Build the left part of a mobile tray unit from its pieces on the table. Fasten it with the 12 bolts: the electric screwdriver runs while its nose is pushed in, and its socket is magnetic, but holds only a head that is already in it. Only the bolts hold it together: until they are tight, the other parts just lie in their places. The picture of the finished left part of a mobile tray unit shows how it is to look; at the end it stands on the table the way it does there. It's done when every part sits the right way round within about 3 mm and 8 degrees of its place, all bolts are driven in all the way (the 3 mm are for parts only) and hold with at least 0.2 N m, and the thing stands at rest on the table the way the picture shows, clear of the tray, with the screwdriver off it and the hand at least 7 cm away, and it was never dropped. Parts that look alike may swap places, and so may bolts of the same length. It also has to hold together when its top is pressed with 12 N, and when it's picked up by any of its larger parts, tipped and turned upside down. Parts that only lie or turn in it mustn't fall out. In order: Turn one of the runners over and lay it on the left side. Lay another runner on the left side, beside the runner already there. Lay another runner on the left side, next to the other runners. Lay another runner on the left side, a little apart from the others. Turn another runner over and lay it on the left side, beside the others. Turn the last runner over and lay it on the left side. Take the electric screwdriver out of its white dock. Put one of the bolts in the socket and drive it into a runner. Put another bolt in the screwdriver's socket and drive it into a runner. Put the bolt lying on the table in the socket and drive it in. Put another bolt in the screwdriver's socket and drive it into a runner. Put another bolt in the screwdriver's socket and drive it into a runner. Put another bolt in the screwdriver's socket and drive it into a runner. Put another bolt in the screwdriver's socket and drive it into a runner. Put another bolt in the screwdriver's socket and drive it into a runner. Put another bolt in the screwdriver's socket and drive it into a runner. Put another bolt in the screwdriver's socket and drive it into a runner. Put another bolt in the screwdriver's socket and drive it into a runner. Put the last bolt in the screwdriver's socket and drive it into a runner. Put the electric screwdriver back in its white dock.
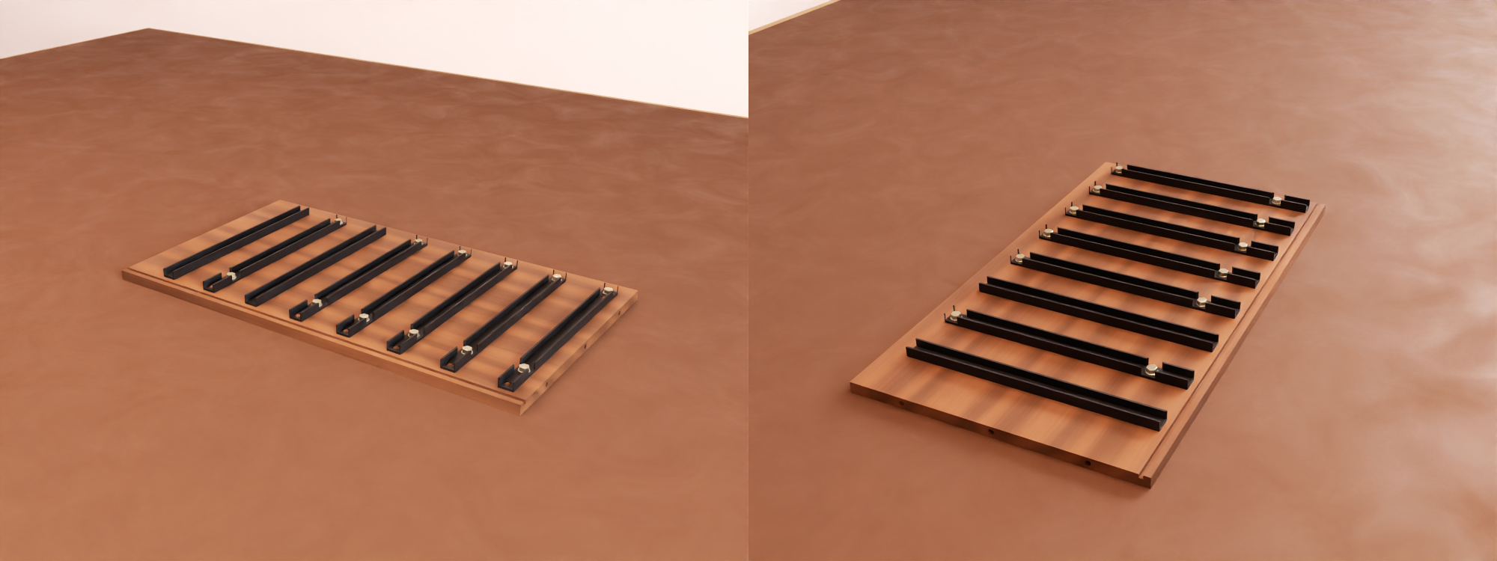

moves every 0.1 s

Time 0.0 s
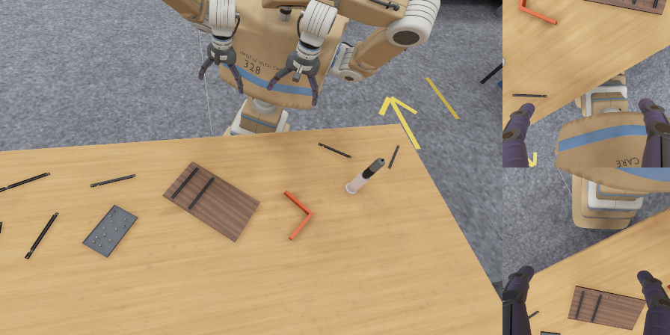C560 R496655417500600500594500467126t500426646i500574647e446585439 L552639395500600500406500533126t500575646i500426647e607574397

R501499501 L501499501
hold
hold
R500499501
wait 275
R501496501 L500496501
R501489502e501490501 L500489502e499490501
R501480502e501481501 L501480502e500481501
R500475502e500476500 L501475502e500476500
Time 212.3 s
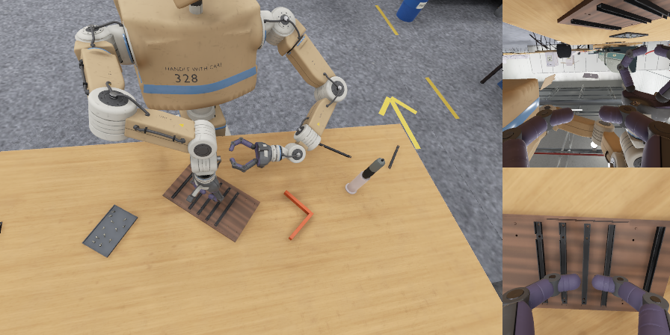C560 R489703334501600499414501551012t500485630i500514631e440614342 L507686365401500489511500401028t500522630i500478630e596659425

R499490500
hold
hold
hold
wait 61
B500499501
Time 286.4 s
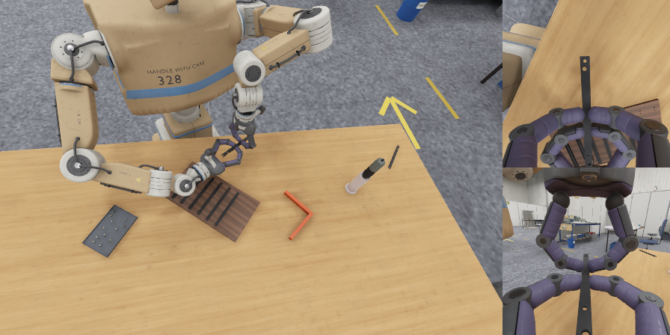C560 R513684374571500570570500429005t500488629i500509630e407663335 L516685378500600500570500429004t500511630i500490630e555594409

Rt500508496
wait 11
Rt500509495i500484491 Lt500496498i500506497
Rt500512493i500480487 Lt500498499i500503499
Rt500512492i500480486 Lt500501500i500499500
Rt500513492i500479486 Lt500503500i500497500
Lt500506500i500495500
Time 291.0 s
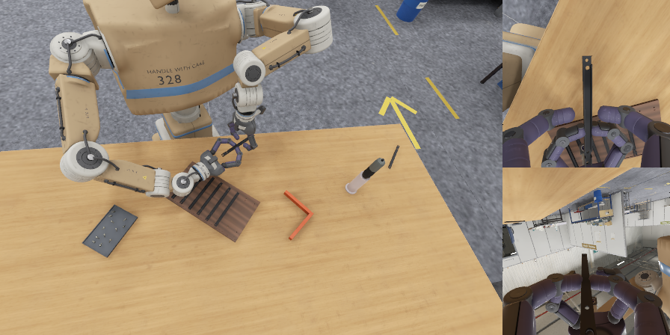C560 R513684375571501570431485571004t500489630i500509631e415649330 L517685378500600500570500429025t500521630i500480631e555594409

R500499501484500485500
R499499502491500492500
R499498501
hold
Ri500479484
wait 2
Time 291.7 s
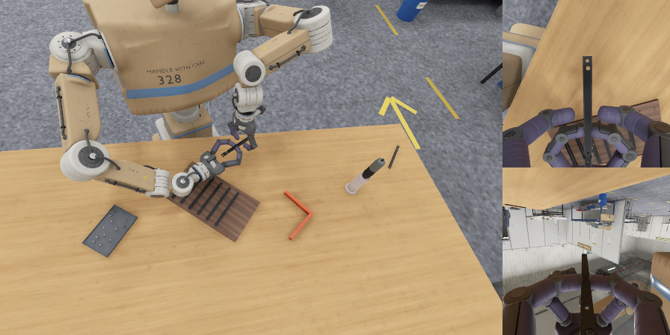C560 R513685375571501570430499571004t500489630i500509631e416648330 L517685378500600500570500429025t500521630i500480631e555594409

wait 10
Ri500478484
hold
hold
L500499501500501500500
L499499500500502500500
L499499500500503500500t500494500i500505500
hold
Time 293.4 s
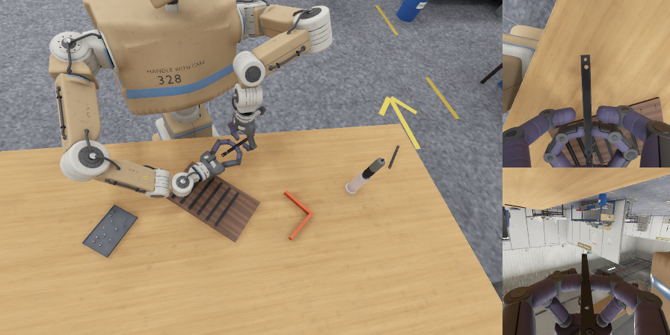C560 R513685375571501570430499571004t500489630i500509631e416648330 L516685377500600500568500426019t500518630i500482631e555594409

Li500505500
Lt500497500i500505500
hold
Lt500501499i500501499
Lt500499498i500504498
Lt500496498i500507497
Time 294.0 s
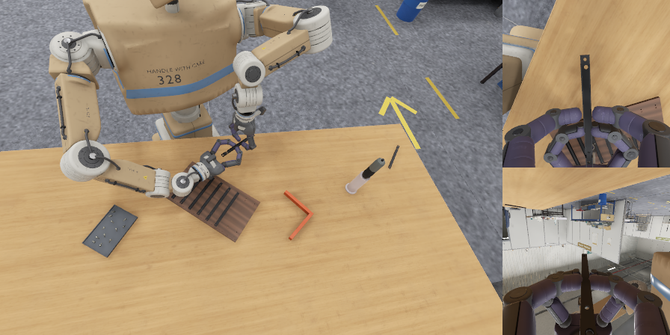C560 R513685375571501570430499571004t500489630i500509631e416648330 L516685377500600500568500426010t500515629i500488630e555594409

Lt500495498i500508497
hold
Lt500496498i500506497
Rt500512492
hold
Li500507497
Lt500496498
hold
Lt500495498
hold
hold
L500499501
hold
hold
Ri500478483
hold
hold
Rt500512493
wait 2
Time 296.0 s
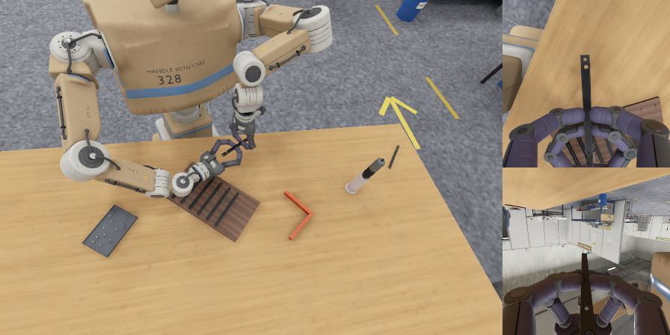C560 R513685375571501570430499571004t500489630i500509631e416648330 L516685377500600500568500426004t500512630i500491630e555594409

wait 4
Rt500510494i500482487
Rt500504498i500492496
Rt500499500i500501500
Rt500497500i500503500
Rt500495500i500505500
Rt500485499i500517499
Rt500487500i500515500 Li500508496
Rt500492500i500510500
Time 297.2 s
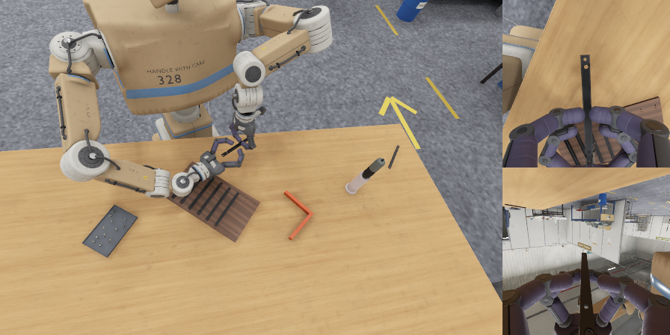C560 R513685375571501570430499571032t500475630i500523631e416648330 L516685377500600500568500426004t500512630i500491630e555594409

Rt500499500 Lt500495497
Rt500500501
Rt500501500
hold
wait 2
R499499501
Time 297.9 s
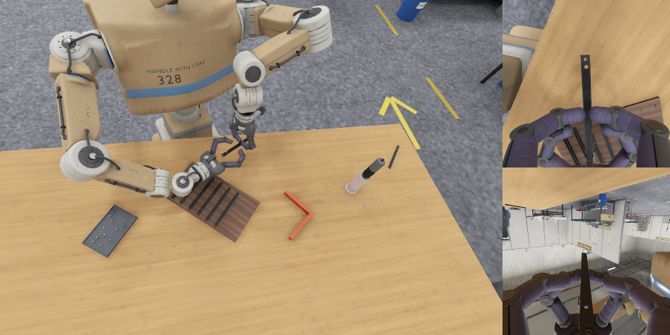C560 R513685375571501570430499571036t500474630i500526631e416648330 L516685377500600500568500426004t500512630i500491630e555594409

R492499495
R483498487
R474498478
R466498472500500499500
R460498470
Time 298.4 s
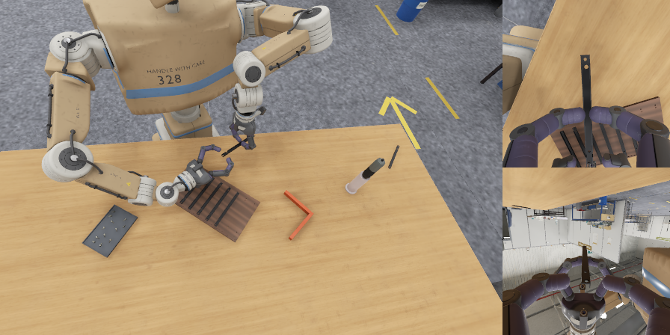C560 R501684364572500569431500572036t500474630i500526631e407646328 L516685377500600500568500426004t500512630i500491630e555594409

R456497471
R452496474
R450496477
R450495480e468493502
R454495484
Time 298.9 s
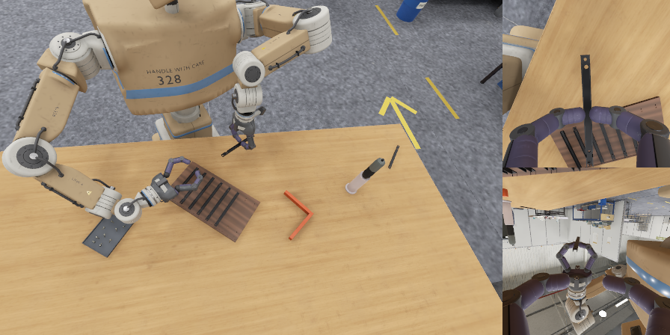C560 R476683349572500569431500572036t500474630i500526631e388642327 L516685377500600500568500426004t500512630i500491630e555594409

R464495489
R475496493
R488497498
R496498500
hold
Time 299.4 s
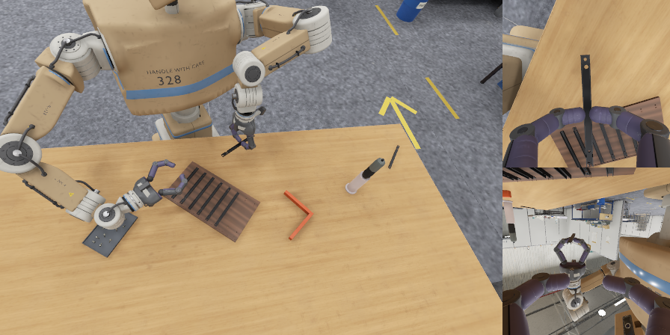C560 R467682346572500570430500572036t500474630i500526631e380641328 L516685377500600500568500426004t500512630i500491630e555594409

R500499502
hold
hold
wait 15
B500499498
B499493487
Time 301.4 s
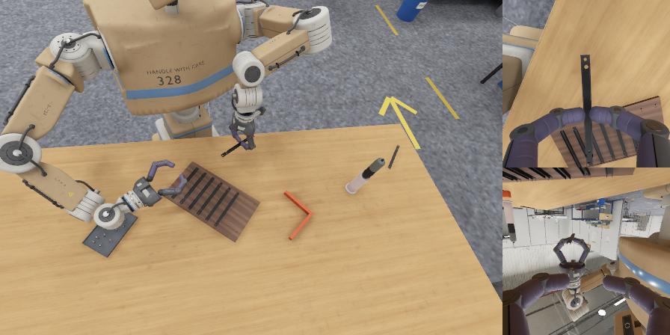C560 R467682346572500569431500572036t500474630i500526631e380641328 L516685377500600500567500426004t500512630i500491630e555594409

B498484471
B496476454
B494470442
B494466435
B494466435
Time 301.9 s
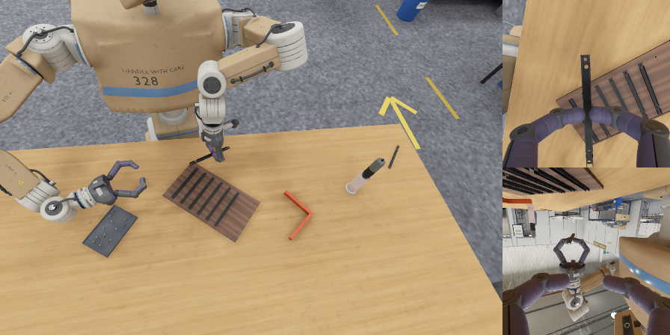C560 R435682341584500555445500584036t500474630i500526631e350641339 L489685363500600500552500415004t500512630i500491630e536594389

B494470442
B496477455
B498486473
hold
hold
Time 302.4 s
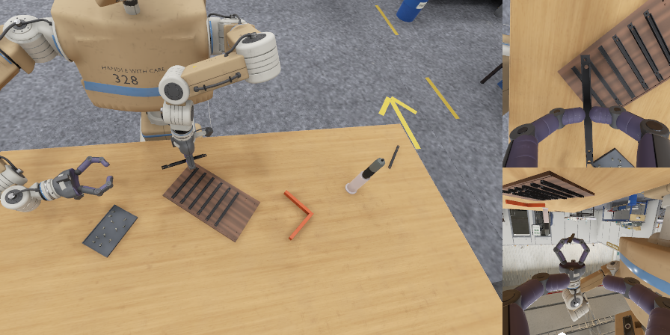C560 R417682341589500545455500589036t500474630i500526631e328641351 L473685357500600500542500409004t500512630i500491630e520594376

hold
hold
hold
hold
hold
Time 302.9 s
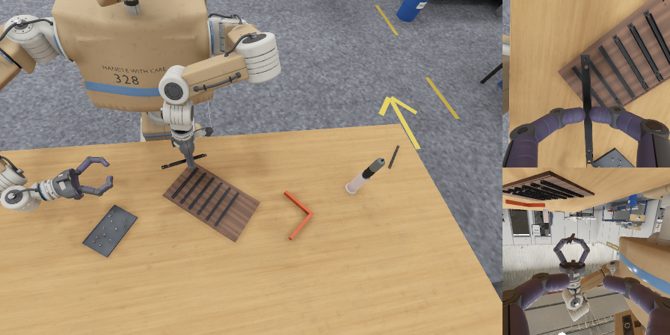C560 R417682341589500545455500589036t500474630i500526631e328641351 L473685357500600500543500409004t500512630i500491630e519594376

hold
hold
hold
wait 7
L505500498500499500500
L513502492500495500500
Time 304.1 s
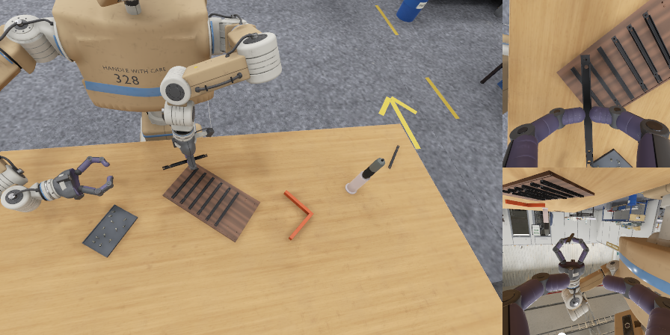C560 R417682341589500545455500589036t500474630i500526631e328641351 L474685356500600501544500410004t500512630i500491630e520594376

L522505484500492500500
L532508476500489500500
L538511471500486499500
L540513471500485499500
L539516471500485499500
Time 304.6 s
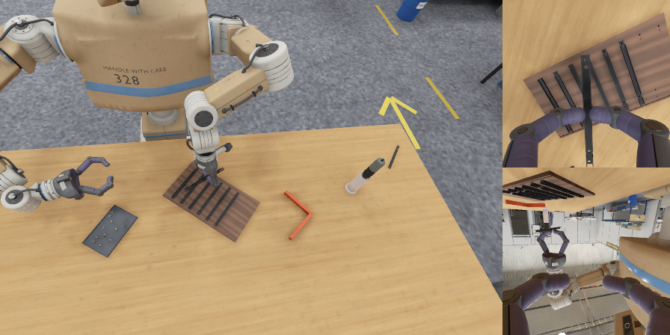C560 R417682341589500545455500589036t500474630i500526631e328641351 L492691343500600502563501422004t500512630i500491630e528600376

L537519471500484499500
L536522471500484499500
L536524472500485499500
L535525474499486499500
L530522477499488499500
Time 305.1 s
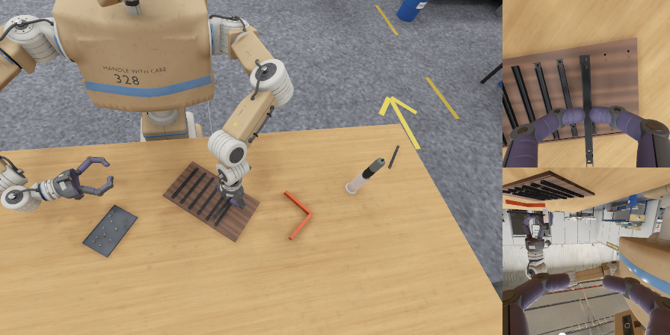C560 R417682341589500545455500589036t500474630i500526631e328641351 L511703329501600504581502442004t500512630i500491630e530610373

L523520482499491499500
L513519489499495499500
L506518496
L502517500499499499500
L500513501
